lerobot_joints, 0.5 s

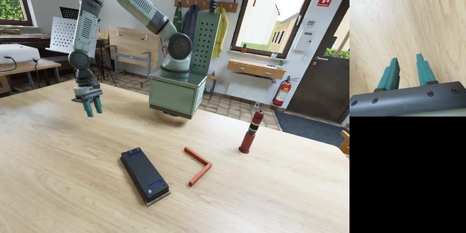R joints 59 50 20 114 -11 26 64, 325 -271 82, 4 23 -97, 99 -14 0, 36. Camera 804 250 458, -84 -25 -49, -35 93 12
{"j1.pos": 58.9, "j2.pos": 50.2, "j3.pos": 20.4, "j4.pos": 114.3, "j5.pos": -11.3, "j6.pos": 25.7, "j7.pos": 64.1, "grip.pos": 39}

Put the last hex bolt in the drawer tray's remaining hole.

{"j1.pos": 79.3, "j2.pos": 58.5, "j3.pos": 25.5, "j4.pos": 101.7, "j5.pos": -10.0, "j6.pos": 40.6, "j7.pos": 50.5, "grip.pos": 39}
